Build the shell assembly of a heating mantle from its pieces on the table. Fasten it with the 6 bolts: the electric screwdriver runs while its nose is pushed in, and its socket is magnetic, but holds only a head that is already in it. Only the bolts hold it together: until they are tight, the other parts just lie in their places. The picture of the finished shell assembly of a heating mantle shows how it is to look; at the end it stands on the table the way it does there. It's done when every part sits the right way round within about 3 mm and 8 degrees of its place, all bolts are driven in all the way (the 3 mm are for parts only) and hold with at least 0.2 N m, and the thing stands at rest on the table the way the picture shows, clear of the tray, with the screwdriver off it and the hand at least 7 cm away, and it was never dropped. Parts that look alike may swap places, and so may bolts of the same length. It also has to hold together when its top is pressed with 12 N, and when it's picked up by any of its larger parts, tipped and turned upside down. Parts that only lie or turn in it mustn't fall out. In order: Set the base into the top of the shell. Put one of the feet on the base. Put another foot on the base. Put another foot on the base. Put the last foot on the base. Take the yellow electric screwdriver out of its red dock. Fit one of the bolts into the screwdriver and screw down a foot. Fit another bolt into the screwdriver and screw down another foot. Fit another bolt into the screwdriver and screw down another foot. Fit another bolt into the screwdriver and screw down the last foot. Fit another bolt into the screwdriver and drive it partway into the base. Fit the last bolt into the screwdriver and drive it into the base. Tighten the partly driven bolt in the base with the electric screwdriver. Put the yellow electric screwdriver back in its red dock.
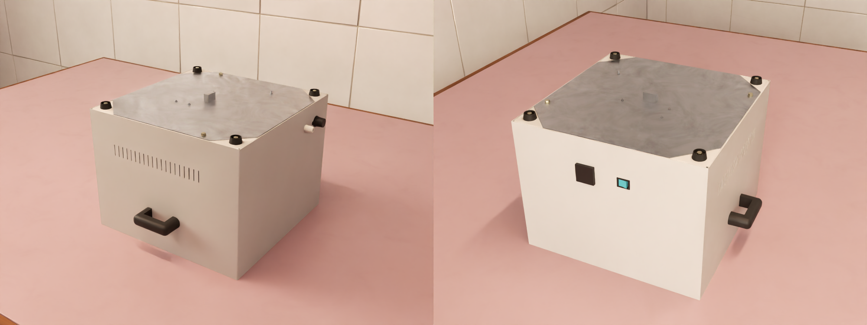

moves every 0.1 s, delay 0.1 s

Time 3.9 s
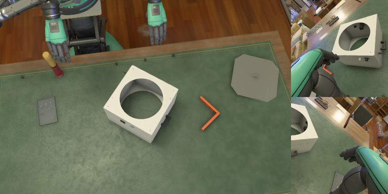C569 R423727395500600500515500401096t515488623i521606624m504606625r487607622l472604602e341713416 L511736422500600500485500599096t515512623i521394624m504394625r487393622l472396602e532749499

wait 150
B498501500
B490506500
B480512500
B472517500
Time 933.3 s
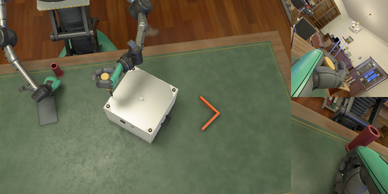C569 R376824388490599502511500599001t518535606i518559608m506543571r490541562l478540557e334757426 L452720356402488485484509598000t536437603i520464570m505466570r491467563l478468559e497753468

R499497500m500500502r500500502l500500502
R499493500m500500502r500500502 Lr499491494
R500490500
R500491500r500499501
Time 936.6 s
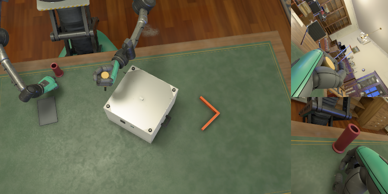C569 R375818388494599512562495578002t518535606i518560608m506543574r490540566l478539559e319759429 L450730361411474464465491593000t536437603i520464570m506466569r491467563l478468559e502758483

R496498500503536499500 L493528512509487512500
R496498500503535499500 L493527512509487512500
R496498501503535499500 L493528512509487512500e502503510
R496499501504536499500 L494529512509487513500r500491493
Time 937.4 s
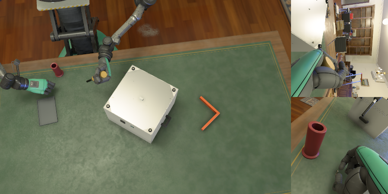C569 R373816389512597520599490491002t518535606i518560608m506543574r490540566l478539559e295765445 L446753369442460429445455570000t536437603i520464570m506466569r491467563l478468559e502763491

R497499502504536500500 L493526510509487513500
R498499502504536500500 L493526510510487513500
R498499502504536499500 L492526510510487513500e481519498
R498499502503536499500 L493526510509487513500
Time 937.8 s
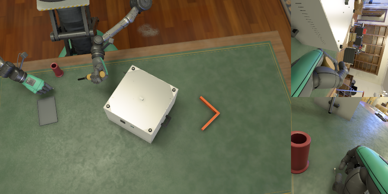C569 R372816389522596515578492438002t518535606i518560608m506543574r490540566l478539559e283762457 L444766373467462413443434550000t536437603i520464570m505466569r491467563l478468559e494773492

R497498502503535500500 L493526510509486513500
R497498502504535500500 L492526510509486513500
R497499501504536499500 L492526510509487513500
R498500501504536499500 L493526509510487513500e475516498
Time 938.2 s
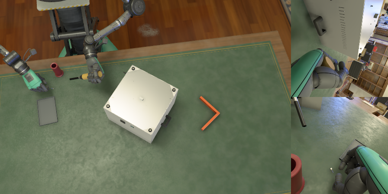C569 R372815390529595507538495408002t518535606i518560608m506543574r490540566l478539559e282766463 L442777377492470405449419530000t536437603i520464570m505466569r491467563l478468559e483782492

R498500501503534500500 L494524508509488512500m500490491
R498501501503529501500 L495520507508489511500
R498504501502519501500 L497515505506492509500r499491493
R498508501501509501500 L498508503504495506500
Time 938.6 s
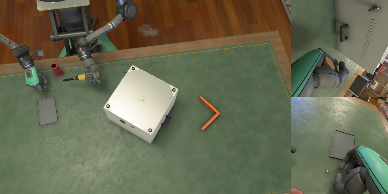C569 R371815390531595498495499400002t518535606i518560608m506543574r490540566l478539559e288774467 L440788380512481403460409513000t536437603i520464570m505466569r491467563l478468559e474787491

R498507501501503501500 L499504502l501492490
L499500501501499502500r500491492
L500499500
R500500501500500500500
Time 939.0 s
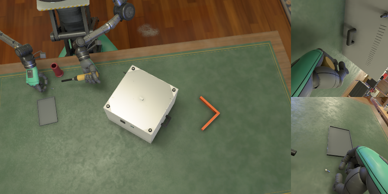C569 R370817390530595497490500401002t518535606i518560608m506543574r490540566l478539559e289775467 L440790381515483403463408510000t536437603i520464570m505466569r491467563l478468559e473787491

hold
R500500500
hold
Lr499490494
hold
hold
Lr499490495l500492490
Li501492485
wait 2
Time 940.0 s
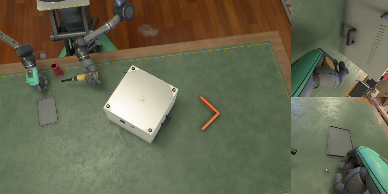C569 R370817390530595497490500401002t518535606i518560608m506543574r490540566l478539559e289775467 L440790381515483403463408510000t536437603i520464570m505466570r491467562l478468559e473787491

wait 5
R502501500
R505503499500499500500
R511506498500497500500 L500499500501500501500l500493490
R515508497500495500500
R513509497500496500500
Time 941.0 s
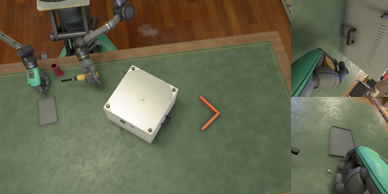C569 R373819389530595498492500400002t518535606i518560608m506543574r490540566l478539559e291776467 L440790381515484403463407510000t536437603i520464570m505466570r491467562l478468559e473787491

R509509498499497500500
R505507500
R502504501
R499502500
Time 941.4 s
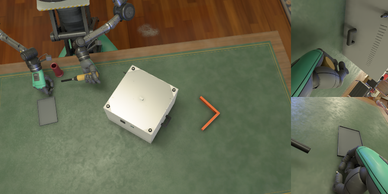C569 R377823388530595498497499400002t518535606i518560608m506543574r490540566l478539559e294778466 L440790381515484403463407510000t536437603i520464570m505466570r491467562l478468559e473787491

R499501500 Li501492486r499490495
Lm501490491
hold
Lr500490494
R500500500 Ll501492490
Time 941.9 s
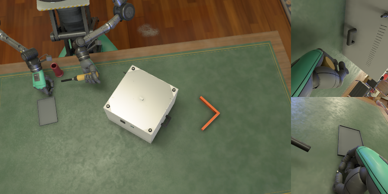C569 R377823388530595498496499400002t518535606i518560608m506543574r490540566l478539559e294778466 L440789381515484403463407510000t536437603i520464570m506466570r491467563l478468559e473787491

R500501500 Lm500490491
R500502500
R500503501
R500502501
R500499500t500499501 Lm499490491r499491493
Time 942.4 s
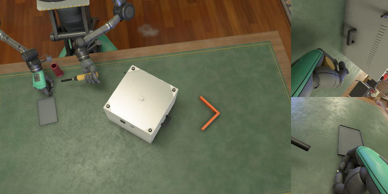C569 R377824388530595498496499400002t518535606i518560607m506543574r490540566l478539559e294778466 L440789381515484403463407510000t536437603i520464570m506466569r491467563l478468559e473787491

hold
hold
R500500501
hold
hold
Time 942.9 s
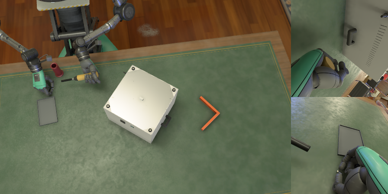C569 R377824388530595498496499400002t518535606i518560608m506543574r490540566l478539559e294778466 L440790381515484403463407510000t536437603i520464570m505466569r491467563l478468559e473787491

Rt499500500i500499500
Lr500491493
R500500501t500503499i501497499m500500498r500500498l501500498
Rt500504499m500500497r500500497
Ri500497499m500500497r500500497l501500497
Rt500502499i500498499m500500497r500500497
R500500500m500500497r500500497l500500498 Lm500490491l500493489
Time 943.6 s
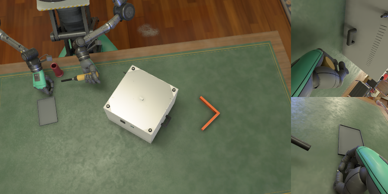C569 R377824389530595498496499400000t518538605i519557607m507543571r490540563l479539557e294778466 L440790381515484403463407510000t536437603i520464570m505466569r491467563l478468559e473787491

Rt500501500i500499500m500500497r500500497l500500498
Rt500501500i500499500m500500497r500500497l500500498
Rt500502500i500498500m500500497l500501498
R500500501m500500497r500501498l500501498
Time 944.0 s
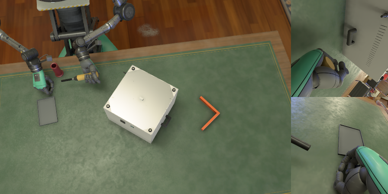C569 R377824389530595498496499400000t518539605i519556606m507543568r490540560l479539554e294778466 L440789381515484403463407510000t536437603i520464570m505466569r491467563l478468559e473787491

R500501500m500501498
R500501500t500502500i500498500m500501498l500501499 Ll500492490
Rr500501499l500501499
hold
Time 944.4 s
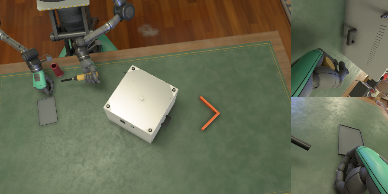C569 R377824389530595498496499400000t518540605i519554607m507544565r490541559l478541553e294778466 L440789381515484403463407510000t536437603i520464570m505466569r491467563l478468559e473787491

Rt500502499
Ri500498499r499501499 Lr499491493
Ll501492490
hold
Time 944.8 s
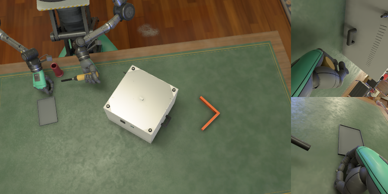C569 R377824389530595498496499400000t518540605i519554607m507544564r490542558l478541552e294778466 L440789381515484403463407510000t536437603i520464570m505466569r491467563l478468559e473787491

hold
hold
R500499501t500502500
R500498501m500500501 Lr500491492
R500496500r500500501
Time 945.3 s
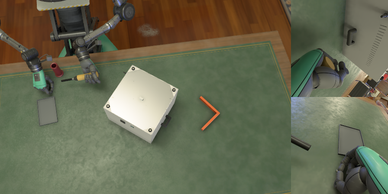C569 R377824389530595498496499400000t518541605i519554607m507544564r490542557l478541552e294778466 L440790381515484403463407510000t536437603i520464570m505466569r491467563l478468559e473787491

R500495500l500500501
hold
Rm500500501
Rl501499500 Lr499490494
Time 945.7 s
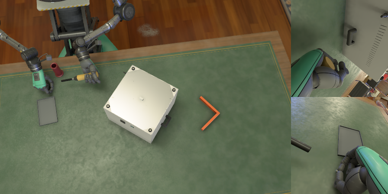C569 R377823389530595498496499400000t518541605i519554607m507544566r490542558l479541553e294778466 L440790381515484403463407510000t536437603i520464570m505466569r491468562l478468559e473787491

Lr499490495
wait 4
Ll500492491
hold
hold
Lr500490495
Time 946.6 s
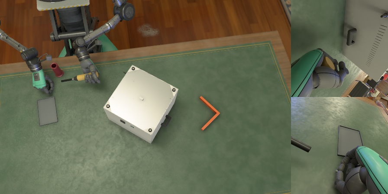C569 R377823389530595498496499400000t518541605i519554607m507544566r490542558l479541553e294778466 L440790381515484403463407510000t536437603i520464570m505466570r491467562l478468560e473787491

hold
R500499501 L499498500m501489491
R499496501 L498494500r499490495l500493490
R498494501500499499500 L493494500
R496493502501495495500 L483508499
R495495504501492492500 L475524498m500490491
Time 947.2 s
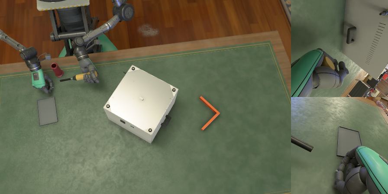C569 R376821389533594500499500400000t518541605i519554607m507544566r490542558l479541553e292777466 L437790380516484403464407510000t536437603i520464570m506465570r491467562l478468560e470788490

R494500503500492492500 L473531499
R496505501500494494500 L478529500l501493489e485504498
R498507500 L486521500
R500505500500499499500 L493512500m499490491
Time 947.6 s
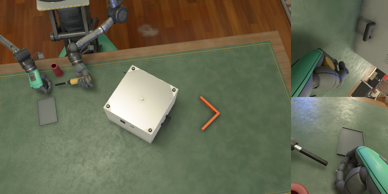C569 R375822390540591503508500400000t518541605i519554607m507544566r490542558l479541553e287773468 L428801380516483403463408510000t536437603i520464570m506465570r491467562l478468559e463790489

R500503500 L497505500
hold
R500500501
hold
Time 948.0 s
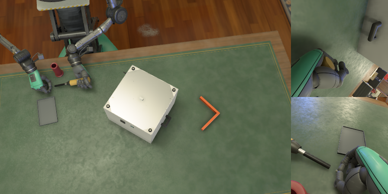C569 R375823390541591503508500400000t518541605i519554607m507544566r490542558l479541553e287773468 L427803380516484403463407510000t536437603i520464570m505465570r491467562l478468559e462790489

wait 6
Lm500490490
hold
hold
hold
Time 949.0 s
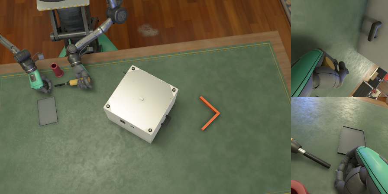C569 R375823390541591503508500400000t518541605i519554607m507544566r490542558l479541553e287773468 L427803380515484403463407510000t536437603i520464570m505466569r491467563l478468559e463790489

R500500500
R501502500
R501504501
R500504501
hold
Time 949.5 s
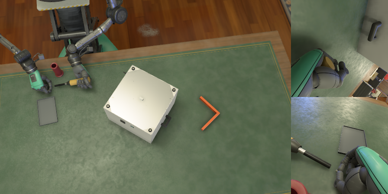C569 R375824390541591503508500400000t518541605i519554607m507544566r490542558l479541553e288774468 L427803380515484403463407510000t536437603i520464570m505466569r491467563l478468559e463790489

R500499500 Lm500490491
hold
hold
Lr499491493
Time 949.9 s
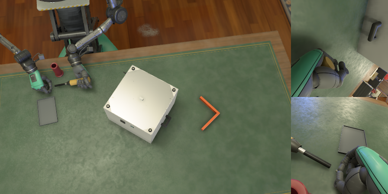C569 R375824390541591503508500400000t518541605i519554607m507544566r490542558l479541553e288774468 L427803380515484403463407510000t536437603i520464570m506466569r491467563l478468559e463790489

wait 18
Lr499490495
Lm500489491
hold
hold
hold
hold
hold
Lr499490496
hold
hold
hold
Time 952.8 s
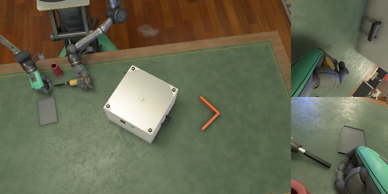C569 R375824390541591503508500400000t518541605i519554607m507544566r490542558l479541553e288774468 L427803380515484403463407510000t536437603i520464570m506466570r491467563l478468559e463790489

Lr500490494
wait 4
Lr499491493
Ll500492490
Lm499490491
hold
L499501500
L498502500
L497502500
L497502500
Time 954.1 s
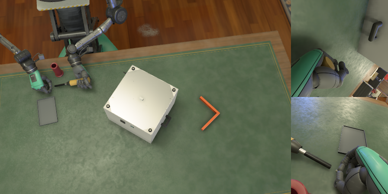C569 R375824390541591503508500400000t518541605i519554607m507544566r490542558l479541553e288774468 L427804380515484403463407510000t536437603i520464570m505466570r491467563l478468559e462791489

L497502500
L498502500m500490491
L499502500l501492490
hold
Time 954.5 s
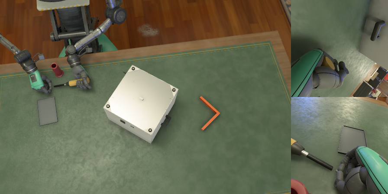C569 R375824390541591503508500400000t518541605i519554607m507544566r490542558l479541553e288774468 L426805379516484403463407510000t536437603i520464570m505466570r491467563l478468559e461791489

L500501501r500491493
L500501500
L500501500
L500501500
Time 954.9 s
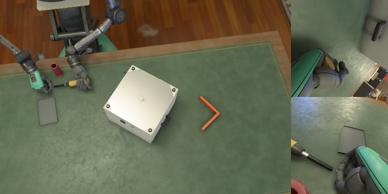C569 R375824390541591503508500400000t518541605i519554607m507544566r490542558l479541553e288774468 L426806379516484403463407510000t536437603i520464570m505466570r491468562l478468559e461791489

hold
R500499500 L500499500l500492490
Lm500490491
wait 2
Lr499490495
L500499501
hold
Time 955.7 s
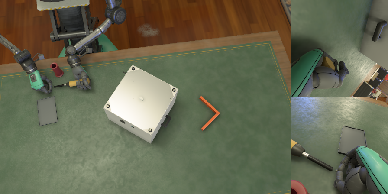C569 R375824390541591503508500400000t518541605i519554607m507544566r490542558l479541553e288774468 L426806379516484403464407510000t536437603i520464570m505466570r491467562l478468559e461791489

Rt500502499
R499500501
R499501501
hold
hold
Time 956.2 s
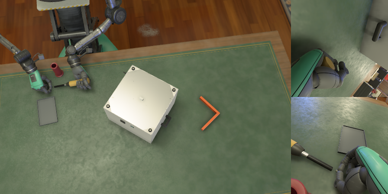C569 R375824390541591503508500400000t518541605i519554607m507544566r490542558l479541553e287774468 L426806379516484403464407510000t536437603i520464570m505466570r491467562l478468559e461791489

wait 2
Rt500503499i501497499
Rt500505497i501495497m500500499r500500499l500501499
Ri501494497m500500498 Lr498490495
Rt501506497r500501498
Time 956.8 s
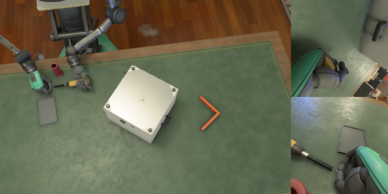C569 R375824390541591503508500400000t518541605i519554607m507544565r490542558l478541552e287774468 L426806379516484403464407510000t536437603i520464570m505466570r491468562l478468559e461791489

Rm500501498l500500499 Lr499490496
Ll500493490
R500501500
Rr500500499
hold
hold
Lr499491494
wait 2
Lr500491493
hold
Ll501492489
hold
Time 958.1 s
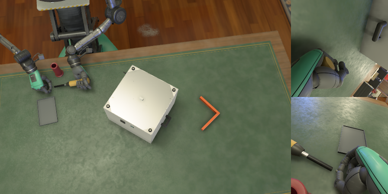C569 R375824390541591503508500400000t518541605i519554607m507545563r490543556l478541551e287774468 L426806380516484403464407510000t536437603i520464570m505466570r491467562l478468559e461791489

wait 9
Lr499490495
hold
hold
hold
hold
hold
hold
hold
hold
Lr499490496
hold
Ll500493490
hold
hold
hold
hold
Lr499491494
Ll501492490
hold
hold
Lr500491493
hold
hold
L499499499
L497499499
L495499499
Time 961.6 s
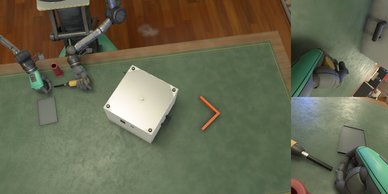C569 R375824390541591503508500400000t518541605i519554607m507545563r490543556l478541551e287774468 L425806379516484403464407510000t536437603i520464570m505466570r491468562l478468559e460791489

L494499499
L494499499
L494500499r499490495
L495500500
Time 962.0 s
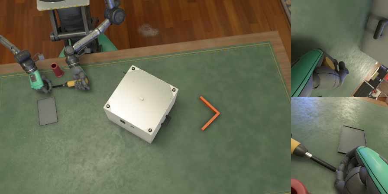C569 R375824390541591503508500400000t518541605i519554607m507545563r490543556l478541551e287774468 L423806379516484403463407510000t536437603i520464570m505466570r491468562l478468559e459791488

L494500500l500493490
L494500500500499501500
L493500500
L494500500
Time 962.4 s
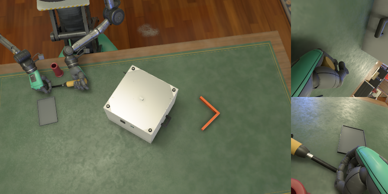C569 R374824390540591503508500400000t517541605i519554607m507545563r490543556l478541551e287774468 L422806379515484403463407510000t536437603i520464570m505466570r491468562l478468559e458791488

L495500500
Rt501503499i501496498
R503501501t501504498m500499501r500500501
Rt501503499l501500501 L497500500500498501500
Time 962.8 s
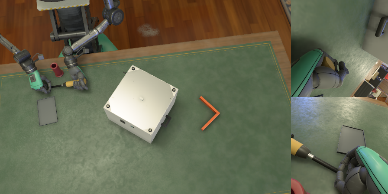C569 R374824390540591503508500400000t517541605i519554607m507545563r490543556l478541551e287774468 L421806379515484402463407510000t536437603i520464570m505466570r491468562l478468559e457791488

Rm500499502r500499502l501500502
Lr499490496
Rm500500502
Ri500497498
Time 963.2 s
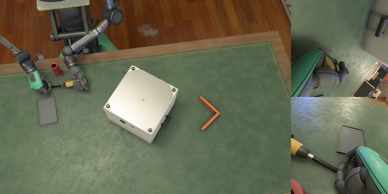C569 R374824390540591503508500400000t518541605i519554607m507544565r490542558l479541553e287774468 L421806379515484403463407510000t536437603i520464570m505466570r491467562l478468559e457791488

Rr500500501l500499501
Ri501496498 Ll501492490
L499500501500499501500
Rt501502499i501497498 L501500501r499491494
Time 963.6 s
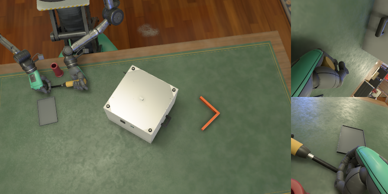C569 R374824390540591503508500400000t517541605i519554607m507544566r490542559l478540554e287774468 L421806379515484403463407510000t536437603i520464570m505466570r491467563l478468559e458791488

Rm500500501 L502500501
L502500500
Rt500501500i500498500 L502499500
Rt500499500i500500501m500500499
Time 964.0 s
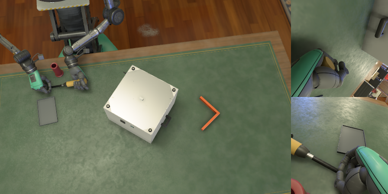C569 R374824390541591503508500400000t518541605i519554607m507544567r490542559l478540554e287774468 L422806379515484403464407510000t536437603i520464570m505466570r491467563l478468559e458791488

Ri500501500m500500499 Lr499491493
Rt500498500i500502500 Ll500493490
Rt500497500i500503500
Rt500495501i500504501
